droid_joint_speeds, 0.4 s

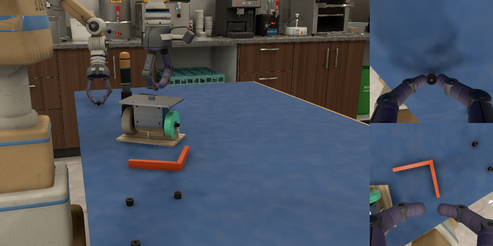R joints 117 35 -123 114 -66 13 -65, 362 -266 957, -1 0 -100, -64 -77 1, 15, tips 0 -16 130, 0 16 131. L joints 82 73 -123 90 -47 19 -83, 264 440 785, -7 -37 -93, 98 -17 -1, 11, tips 0 15 146, 0 -13 147. Torso joints 526. Base. Camera 167 -1175 1139, 26 93 -27, 96 -27 0

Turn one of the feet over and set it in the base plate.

[0.00, 0.01, 0.00, 0.01, 0.00, 0.00, 0.00, 0.88, 0.000, 0.000, 0.000, 0.000, 0.000, 0.000, -0.55, -0.48, -0.10, -1.26, 0.32, 1.50, -0.36, 1.00, 0.000, 0.000, 0.000, 0.000, 0.000, 0.000, 0.000, 0.000, 0.000, 0.000]
